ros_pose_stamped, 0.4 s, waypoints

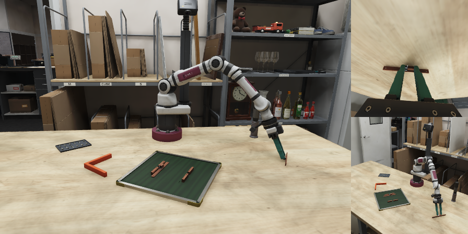R 347 490 782, 26 36 -90, -82 57 -1, 24. Camera 1264 -126 1212, -96 13 -25, 13 99 2
pose: {position: {x: 0.3475, y: 0.4901, z: 0.7824}, orientation: {x: -0.453, y: 0.862, z: 0.104, w: 0.204}}
gripper: {position: 0.0244}

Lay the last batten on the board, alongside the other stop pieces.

pose: {position: {x: 0.3661, y: 0.4386, z: 0.8193}, orientation: {x: -0.521, y: 0.838, z: 0.038, w: 0.159}}
gripper: {position: 0.0186}
